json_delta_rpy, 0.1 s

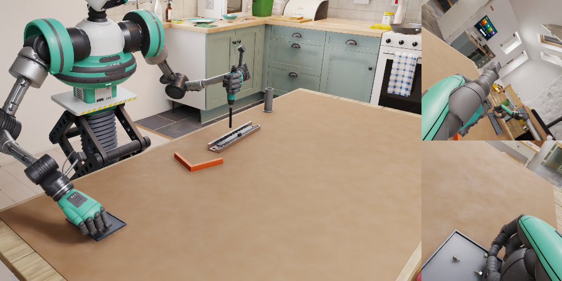R 557 -388 11, 9 23 -97, 98 14 12, 0, tips 17 40 106, 19 52 108, 7 45 63, -10 43 56, -22 41 51. L 406 258 269, -27 -96 3, -96 27 -2, 0, tips 65 -96 79, 22 -46 82, 5 -44 82, -11 -38 79, -29 -51 78. Base. Camera 1334 -843 658, -60 69 -41, 75 66 1

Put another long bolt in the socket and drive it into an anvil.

{"right": {"position": {"x": 0.2, "y": 0.4, "z": 3.9}}}
